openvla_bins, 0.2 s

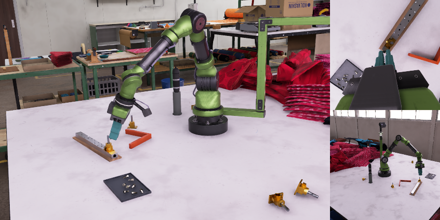R -180 88 1292, -32 87 38, 13 -35 93, 8. Camera 540, -4 -96 -29

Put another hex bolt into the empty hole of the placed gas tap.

129 134 138 119 162 135 1
